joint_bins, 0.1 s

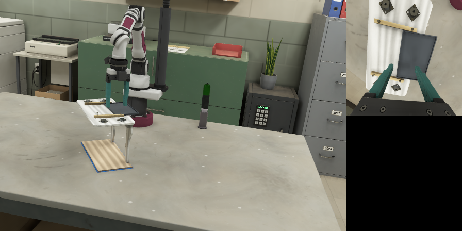R joints -4 26 87 -22 78 -61, 429 33 225, 1 0 -100, -68 73 -1, 60. Camera 1778 473 669, -94 -15 -32, -19 98 9

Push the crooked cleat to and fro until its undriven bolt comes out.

127 123 136 130 125 133 192
